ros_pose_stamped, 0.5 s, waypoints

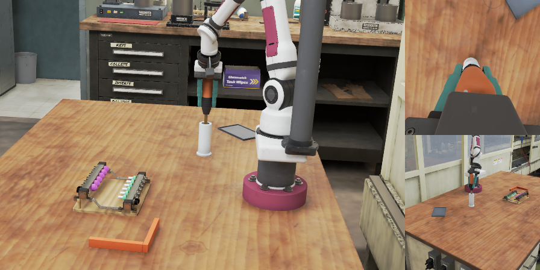R 202 -306 169, 0 -31 -95, -100 0 0, 32. Camera 150 1472 652, 3 -95 -31, -100 -5 5
pose: {position: {x: 0.2022, y: -0.3060, z: 0.1692}, orientation: {x: 0.699, y: -0.698, z: 0.110, w: 0.108}}
gripper: {position: 0.0321}

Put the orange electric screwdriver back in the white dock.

pose: {position: {x: 0.2026, y: -0.3061, z: 0.1528}, orientation: {x: 0.699, y: -0.698, z: 0.110, w: 0.108}}
gripper: {position: 0.0000}
